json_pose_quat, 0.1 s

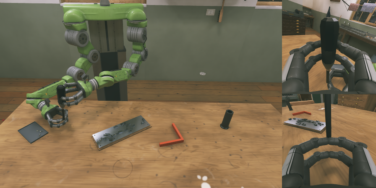R 505 -298 62, 69 68 -25, 71 -71 0, 0, tips 18 -6 130, 18 4 130, -18 5 131, -18 -6 131. L 532 -266 239, 49 -87 -4, -84 -48 24, 27, tips 18 21 146, 18 -22 146, -18 -22 146, -18 21 145. Base. Camera 1292 -64 717, -81 20 -55, 23 97 1
{"right": {"position": [0.505, -0.298, 0.062], "rotation": [0.234, -0.732, -0.301, -0.564], "gripper": 0.000, "thumb": [0.018, -0.006, 0.130], "index": [0.018, 0.004, 0.130], "middle": [-0.018, 0.005, 0.131], "ring": [-0.018, -0.006, 0.131]}, "left": {"position": [0.532, -0.266, 0.239], "rotation": [0.419, 0.663, -0.288, 0.550], "gripper": 0.027, "thumb": [0.018, 0.021, 0.146], "index": [0.018, -0.022, 0.146], "middle": [-0.018, -0.022, 0.146], "ring": [-0.018, 0.021, 0.145]}, "base": [0.000, 0.000, 0.000]}

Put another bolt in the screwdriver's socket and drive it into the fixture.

{"right": {"position": [0.505, -0.298, 0.060], "rotation": [0.233, -0.733, -0.302, -0.563], "thumb": [0.018, 0.001, 0.126], "index": [0.018, -0.005, 0.124], "middle": [-0.018, -0.007, 0.123], "ring": [-0.018, 0.007, 0.123]}, "left": {"position": [0.532, -0.267, 0.237], "rotation": [0.420, 0.664, -0.287, 0.548], "gripper": 0.012, "thumb": [0.018, -0.009, 0.131], "index": [0.019, 0.022, 0.120], "middle": [-0.017, 0.021, 0.121], "ring": [-0.017, -0.020, 0.122]}}
